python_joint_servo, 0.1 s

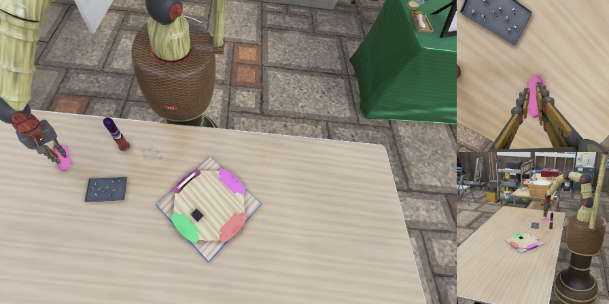R joints 39 16 63 63 0 34 100, 500 -381 74, 6 -5 -100, 65 -75 7, 15. Torso joints 260. Base. Camera 858 241 959, -45 4 -89, -7 99 8
arm.servo_j([0.682, 0.272, 1.097, 1.097, -0.005, 0.596, 1.745])
arm.gripper.move(0.015)
torso.move(0.260)
base.move(0.000, 0.000, 0.000)

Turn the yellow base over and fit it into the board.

arm.servo_j([0.733, 0.332, 1.076, 1.051, -0.028, 0.595, 1.805])
